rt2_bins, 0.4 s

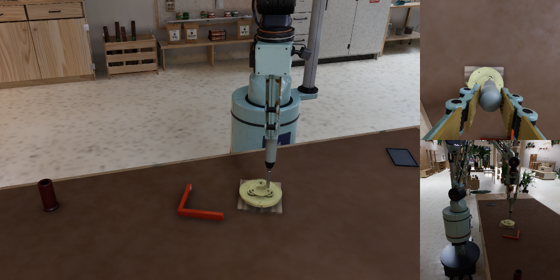R 537 -231 255, 2 4 -100, 86 -51 0, 36. Base. Camera 1366 -654 736, -83 25 -49, 29 96 0

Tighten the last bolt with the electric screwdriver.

0 129 130 124 126 128 129 220 128 128 128
